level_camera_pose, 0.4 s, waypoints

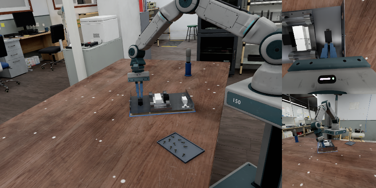R -39 451 1017, 0 95 -32, -100 0 -2, 6. Base. Camera 497, -3 40 92, 100 7 0
R490613504500595468400500498006 B500500500

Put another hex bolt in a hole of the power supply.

R490614504500595469400499498005
